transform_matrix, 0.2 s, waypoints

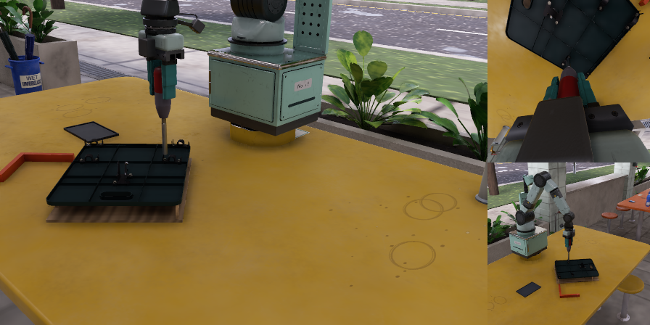R 391 41 209, 1 0 -100, -3 -100 0, 35. Camera 1030 854 479, -69 -61 -39, -67 74 2
matrix: 0.999 -0.031 0.010 0.391 -0.031 -1.000 -0.002 0.041 0.010 0.002 -1.000 0.209; gripper: 0.035

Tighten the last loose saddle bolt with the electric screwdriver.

matrix: 0.999 -0.031 0.010 0.391 -0.031 -1.000 -0.002 0.041 0.010 0.002 -1.000 0.204; gripper: 0.025
